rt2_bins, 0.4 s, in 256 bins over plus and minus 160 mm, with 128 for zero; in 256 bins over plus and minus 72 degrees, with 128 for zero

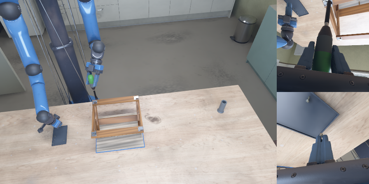R 426 -222 819, -31 22 -93, -84 -52 16, 2. L 472 54 1124, 42 -50 -76, 76 65 0, 38. Base. Camera 1428 -93 2051, -60 29 -74, 46 89 -3

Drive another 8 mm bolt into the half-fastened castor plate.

0 139 141 142 117 146 75 255 128 128 128 128 128 128 178 128 128 128
